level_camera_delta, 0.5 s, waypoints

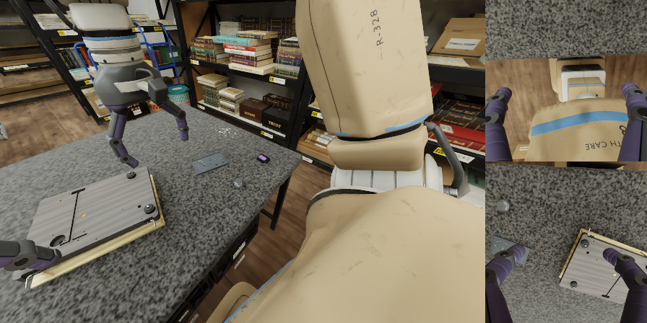R -166 195 259, 0 100 0, -64 0 -77, 93, tips 0 -57 146, 0 52 147. L -239 171 -4, 0 100 0, 64 0 77, 126, tips 0 75 146, 0 -74 147. Base. Head -50 42. Camera 1256, 0 67 74, 100 0 0

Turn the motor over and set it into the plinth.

R565579544500500500483t500504500i500489500 L500500500
